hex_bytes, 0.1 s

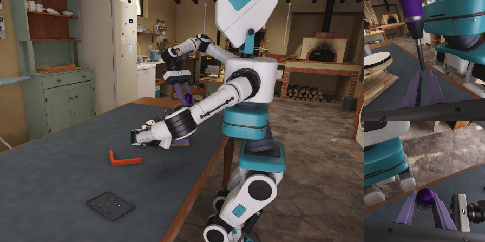R 41 279 1162, 38 80 -47, -78 0 -63, 35. L 29 451 1159, 74 27 62, 65 0 -76, 15. Base. Camera 1311, 1 29 96, 100 -4 0

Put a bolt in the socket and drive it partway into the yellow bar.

800800800800800800CE0800800800800800800E02800800800
